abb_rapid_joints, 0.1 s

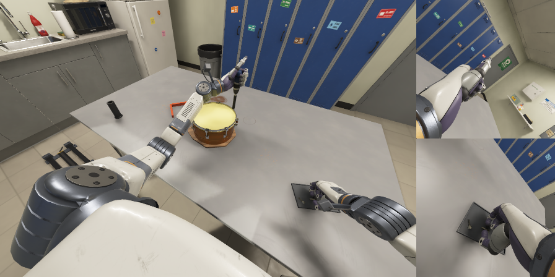R joints 49 60 -70 120 41 -56 42, 490 -198 11, 0 0 -100, 92 40 0, 5, tips 17 33 107, 18 62 108, 6 43 74, -10 40 66, -21 39 60. L joints 41 26 -10 76 103 -35 22, 731 205 302, 26 -96 11, -95 -28 -17, 0, tips 66 -94 80, 22 -38 71, 5 -37 70, -12 -34 68, -27 -39 70. Torso joints 613. Base. Head 32 48. Camera 116 42 564, 57 36 -74, 54 -84 0
T_ROB_R: MoveAbsJ [49.4,60.5,-70.4,120.4,41.1,-56.3,42.4], vmax, fine, tool0;
T_ROB_R: g_MoveTo 4.8;
T_ROB_R: Set_thumb [17.3,32.6,106.6];
T_ROB_R: Set_index [17.8,61.8,108.4];
T_ROB_R: Set_middle [6.3,43.2,73.9];
T_ROB_R: Set_ring [-9.5,39.8,65.7];
T_ROB_R: Set_little [-21.0,39.0,59.6];
T_ROB_L: MoveAbsJ [40.8,26.0,-10.4,76.4,103.2,-34.9,22.3], vmax, fine, tool0;
T_ROB_L: g_MoveTo 0.0;
T_ROB_L: Set_thumb [66.4,-94.4,79.8];
T_ROB_L: Set_index [21.7,-38.5,70.9];
T_ROB_L: Set_middle [4.9,-36.8,69.6];
T_ROB_L: Set_ring [-11.6,-34.4,67.8];
T_ROB_L: Set_little [-27.4,-38.5,70.1];
Set_torso [613.3];
Set_base [0.0,0.0,0.0];
Set_head [32.4,47.6];

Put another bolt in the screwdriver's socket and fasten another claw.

T_ROB_R: MoveAbsJ [49.5,60.4,-70.4,120.4,41.2,-56.4,42.3], vmax, fine, tool0;
T_ROB_R: g_MoveTo 4.3;
T_ROB_R: Set_thumb [17.4,33.4,105.8];
T_ROB_R: Set_index [17.6,61.6,108.3];
T_ROB_R: Set_middle [6.2,43.4,73.5];
T_ROB_R: Set_ring [-9.5,39.8,65.8];
T_ROB_R: Set_little [-20.8,39.0,59.7];
T_ROB_L: MoveAbsJ [40.7,25.7,-10.1,76.0,103.6,-35.2,21.6], vmax, fine, tool0;
T_ROB_L: Set_thumb [64.4,-95.5,80.0];
T_ROB_L: Set_index [22.4,-39.1,67.6];
T_ROB_L: Set_middle [4.9,-39.0,64.8];
T_ROB_L: Set_ring [-12.0,-36.6,63.0];
T_ROB_L: Set_little [-27.5,-38.9,67.8];
Set_base [0.0,-0.1,0.0];
